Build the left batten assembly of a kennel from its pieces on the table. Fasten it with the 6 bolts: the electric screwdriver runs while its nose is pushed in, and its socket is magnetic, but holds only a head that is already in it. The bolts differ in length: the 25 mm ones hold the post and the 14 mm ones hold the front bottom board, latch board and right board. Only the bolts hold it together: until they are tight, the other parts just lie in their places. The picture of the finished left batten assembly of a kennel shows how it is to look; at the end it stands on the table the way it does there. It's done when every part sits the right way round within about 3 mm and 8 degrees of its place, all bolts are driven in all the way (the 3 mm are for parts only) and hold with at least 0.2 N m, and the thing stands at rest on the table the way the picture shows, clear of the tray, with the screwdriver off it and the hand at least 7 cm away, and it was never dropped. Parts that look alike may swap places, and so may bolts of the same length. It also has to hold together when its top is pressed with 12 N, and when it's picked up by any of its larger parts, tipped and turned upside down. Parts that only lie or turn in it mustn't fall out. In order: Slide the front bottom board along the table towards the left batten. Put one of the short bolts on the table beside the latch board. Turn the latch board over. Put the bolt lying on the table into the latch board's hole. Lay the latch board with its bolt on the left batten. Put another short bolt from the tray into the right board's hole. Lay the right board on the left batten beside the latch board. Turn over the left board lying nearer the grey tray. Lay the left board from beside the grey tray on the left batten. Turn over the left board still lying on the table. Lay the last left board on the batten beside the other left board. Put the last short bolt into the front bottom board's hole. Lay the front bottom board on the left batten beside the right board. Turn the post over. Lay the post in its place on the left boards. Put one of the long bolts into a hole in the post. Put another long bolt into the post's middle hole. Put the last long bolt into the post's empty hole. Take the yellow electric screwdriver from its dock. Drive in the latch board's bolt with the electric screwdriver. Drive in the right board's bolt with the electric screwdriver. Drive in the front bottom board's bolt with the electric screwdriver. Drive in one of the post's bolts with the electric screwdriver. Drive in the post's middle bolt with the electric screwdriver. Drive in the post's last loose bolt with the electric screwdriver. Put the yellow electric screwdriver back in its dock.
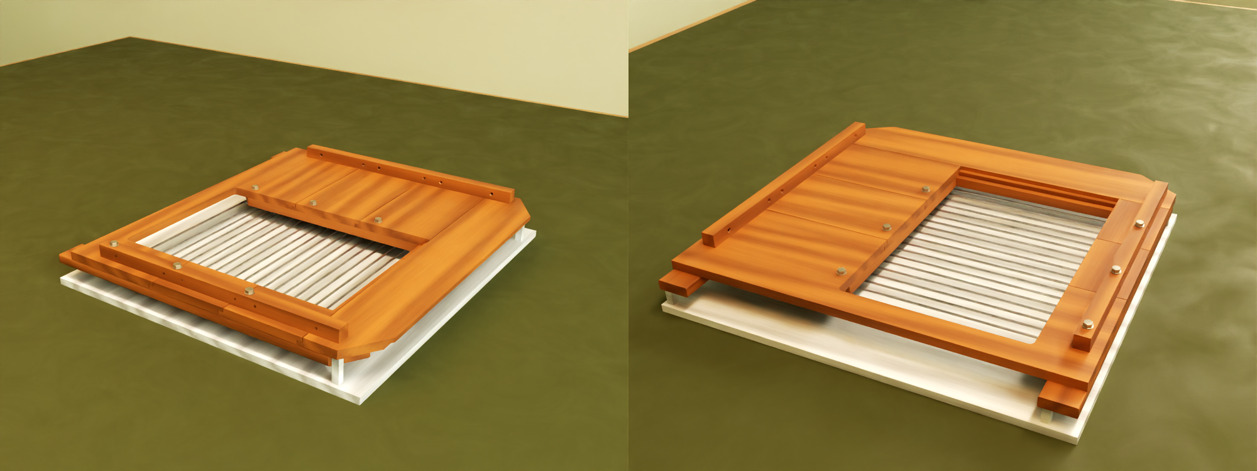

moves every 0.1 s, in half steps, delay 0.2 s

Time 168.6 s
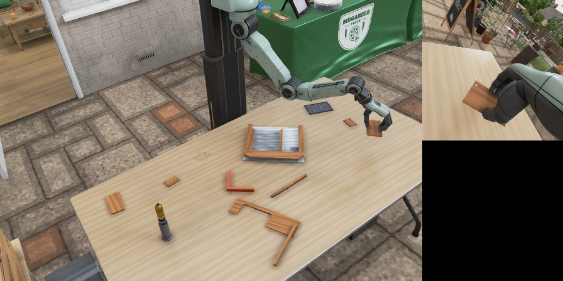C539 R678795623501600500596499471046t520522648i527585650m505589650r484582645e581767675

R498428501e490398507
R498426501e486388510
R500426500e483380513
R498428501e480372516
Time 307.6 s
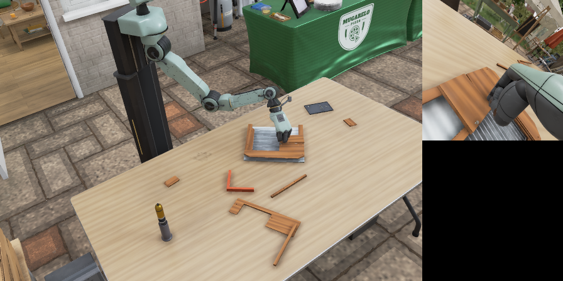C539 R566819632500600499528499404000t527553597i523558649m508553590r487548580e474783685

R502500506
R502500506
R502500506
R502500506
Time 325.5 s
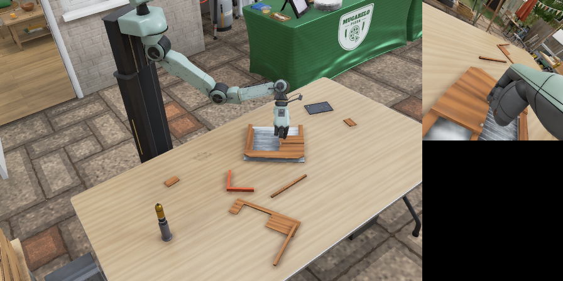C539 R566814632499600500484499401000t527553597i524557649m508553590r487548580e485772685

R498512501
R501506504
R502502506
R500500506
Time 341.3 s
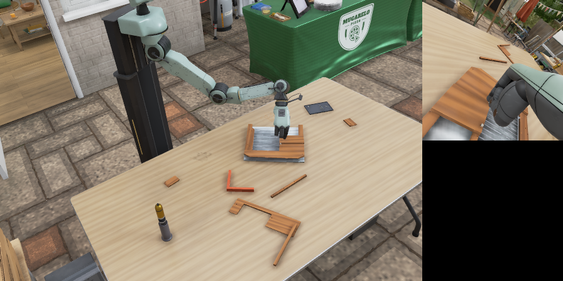C539 R566814632499600499485499401000t527552597i523556648m508553590r487548580e485772685

R499514502
R500506506
R502502506
R501500504
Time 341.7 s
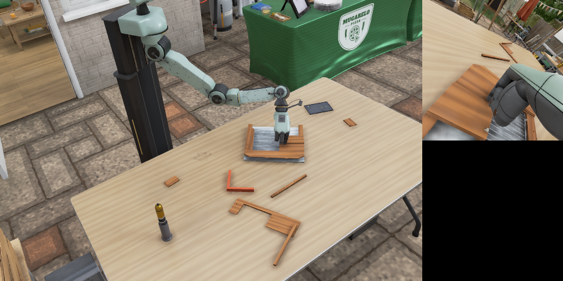C539 R566820631499600499485499401000t527552597i523556648m508553590r487548580e484773684

R501500504
R502500506
R500500506
R500500506i499502501
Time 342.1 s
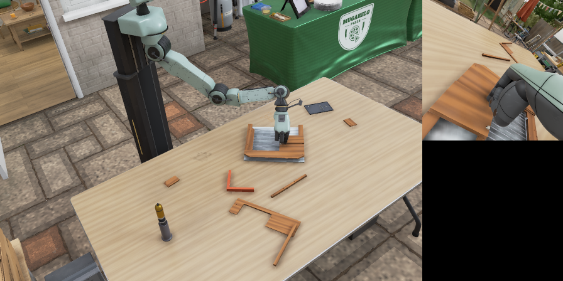C539 R567820632499600499485499401000t527552597i523556648m508553590r487548580e484773685

Ri499503501
hold
Ri500501500
R499500496
R498496492i500499500
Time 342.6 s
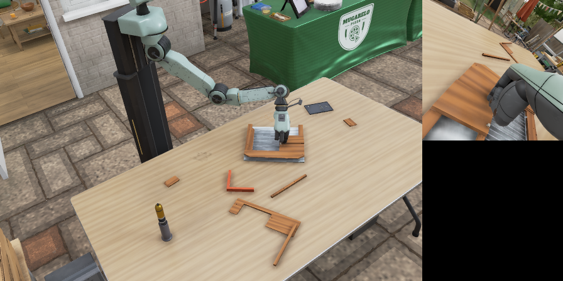C539 R567820633499600499485499401000t527553597i523558649m508553590r487548580e484773685

R499482496i499503501
R500464506i500499500
R501444527
R500432544
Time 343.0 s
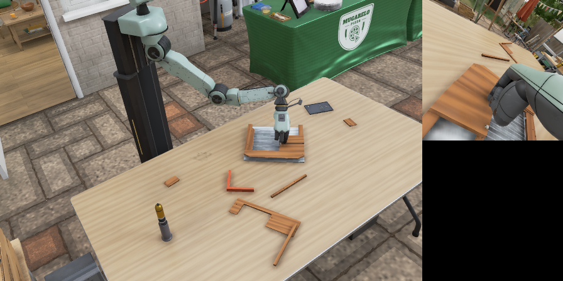C539 R566818632499600499485499401000t527553597i523559649m508553590r487548580e484773685

R500438546
R499454535
R499476519
R500492506
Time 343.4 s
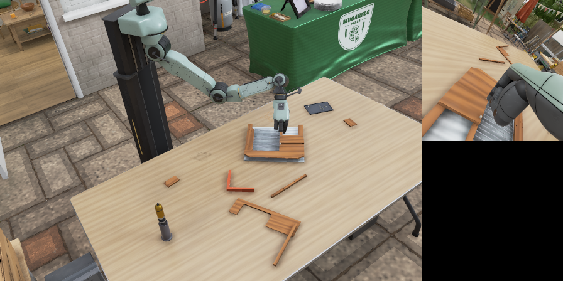C539 R566805639500600499485499401000t527553597i523558649m508553590r487548580e485773688

hold
hold
hold
hold
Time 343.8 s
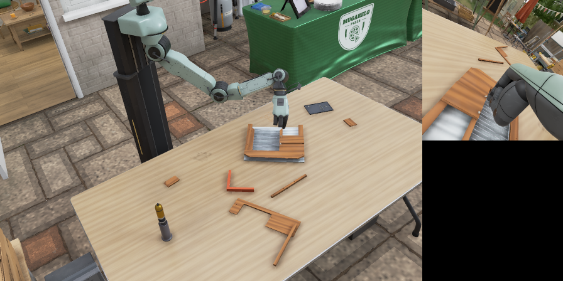C539 R566802642499600499485499401000t527553597i523558649m508553590r487548580e486772689

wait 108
R499502498498500499500
R499514490488500501500
R497528480478500504500
R496548472471500506500
R496564470466500505500
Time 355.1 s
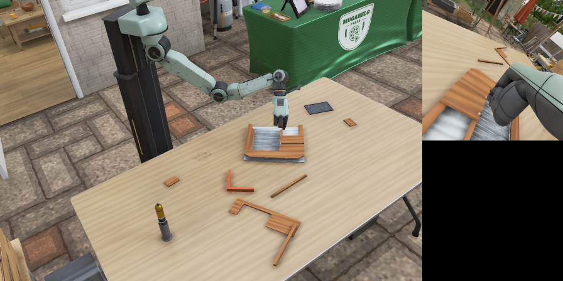C539 R566803641500600497485497401000t527553597i523558649m508553590r487548580e486773690

R497558480476500503500
R499540490490500501500
R499526496496500499500
R498518499
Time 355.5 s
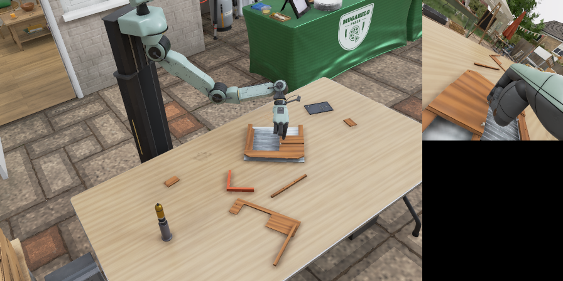C539 R565815635495597475486475404000t527553597i523558649m508553590r487548580e483776692

R500512500500500500500
R500506500
R500504500
hold
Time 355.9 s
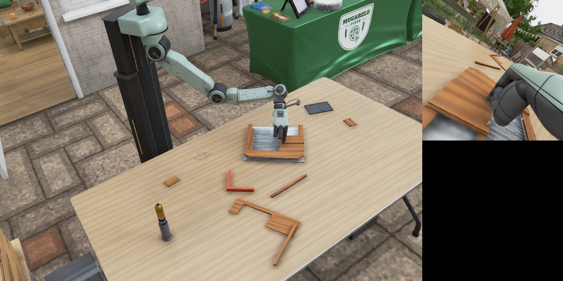C539 R565819634495596473486473405000t527553597i523558649m508553590r487548580e483776693

R499502498
R499504498
hold
hold
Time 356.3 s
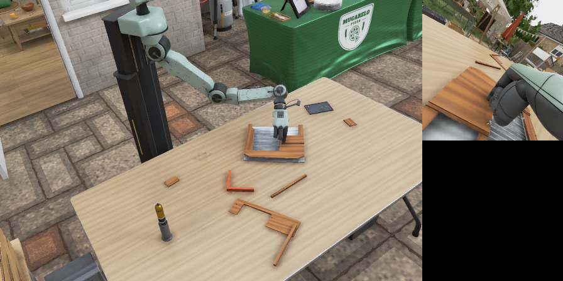C539 R565820634495596473486473405000t527553597i523558649m508553590r487548580e483776693

hold
hold
hold
hold
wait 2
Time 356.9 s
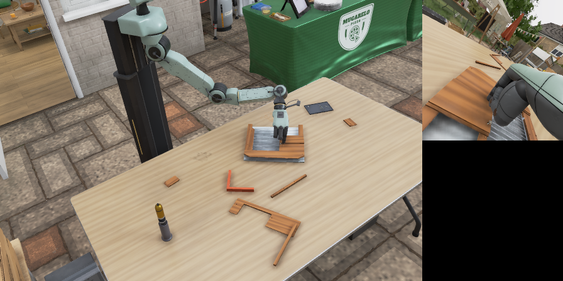C539 R565820634496596473486473405000t527553597i523558649m508553590r487548580e483776692

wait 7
Ri500499500
hold
hold
hold
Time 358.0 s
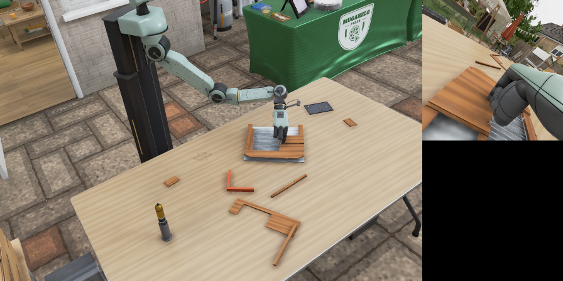C539 R565820634496596473486473405000t527553597i523558649m508553590r487548580e483776692

Ri500499500
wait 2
R501502502
hold
R501502502
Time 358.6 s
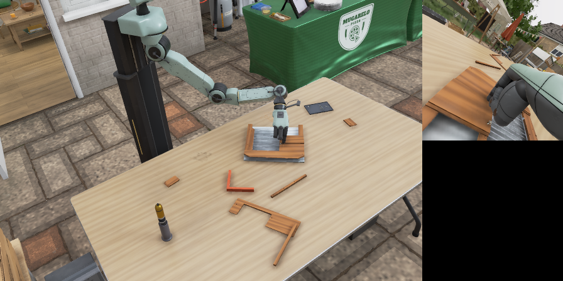C539 R565820634495596473486473405000t527553597i523557649m508553590r487548580e483776692

R501502504
hold
R501502504
R502502506i500501500
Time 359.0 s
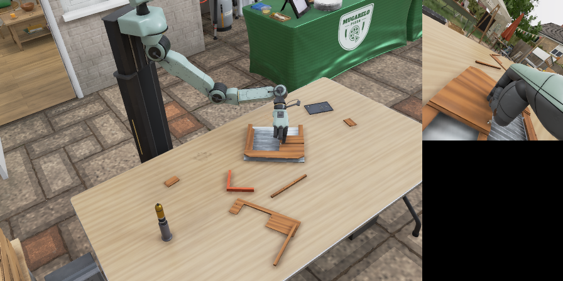C539 R565820634495596473486473405000t527553597i523557649m508553590r487548580e483776693

hold
R501502504
Ri500502501
R501498502
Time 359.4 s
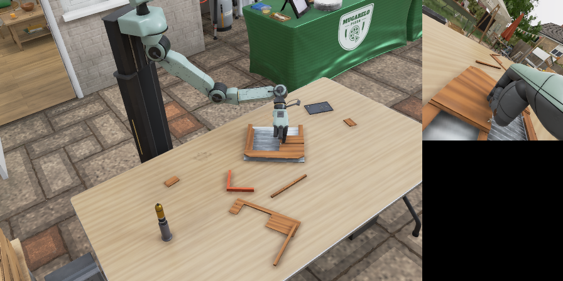C539 R565820635495596473486473405000t527552597i523557649m508553590r487548580e483776693

R501496502
R500492500i499500500
R500488500
R500480500
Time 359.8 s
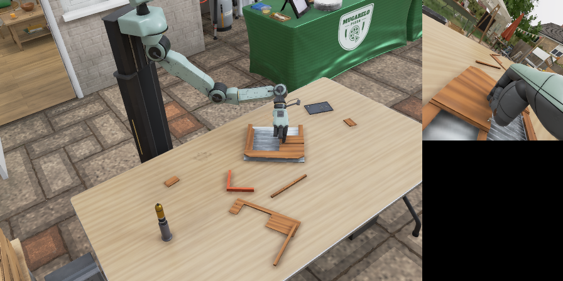C539 R565820635495596473486473405000t527553597i523558649m508553590r487548580e483776693

R501470502502500499500
R501454512514500498500
R502438522528500494500
R503438526533500493500i500499500
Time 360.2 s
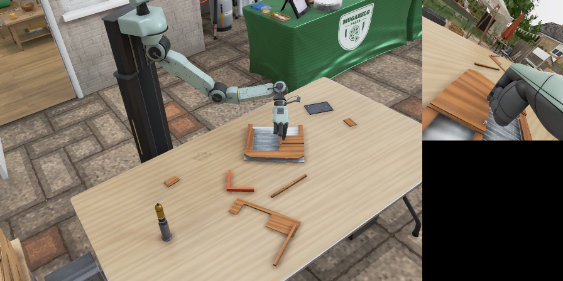C539 R565814636496597475486475404000t527553597i523558649m508553590r487548580e483776693

R504448522530500496500
R504468513520500498500
hold
hold
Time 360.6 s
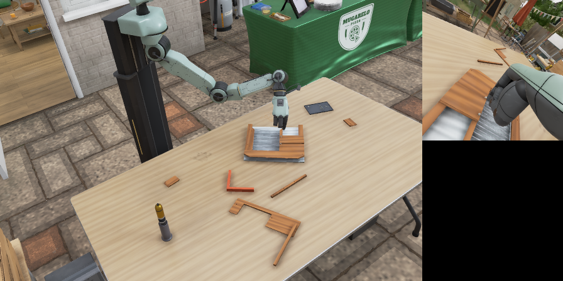C539 R566802642500600497485497401000t527553597i523557649m508553590r487548580e485773690

hold
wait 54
Rt500500501i500502501
Rt500501512i499516504m500501508r500500503
Rt497486539i499538505m498512535r499499522
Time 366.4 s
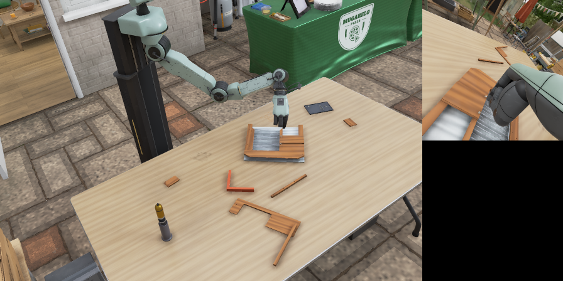C539 R566802642500600499485499401000t527553597i523557649m508553590r487548580e486772689

Rt493455550i501553502m497544555r497525555
Rt494441535i504549497m498568546r496566560
Rt496453512i505530496m499559522r498568538
Rt499474499i503516496m500526503r500545509
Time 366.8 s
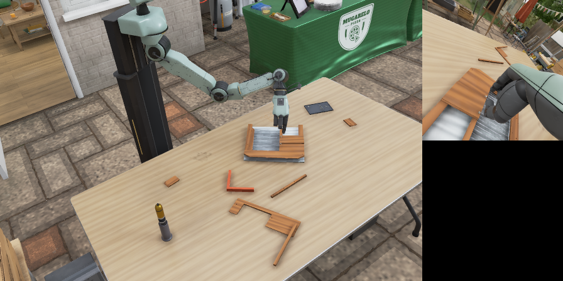C539 R566802642500600499485499401046t522525645i523602654m505579640r485558625e486772689

Rm500510500r501519498
Rt500496499r500512498
Rm500504500
Rt500499500
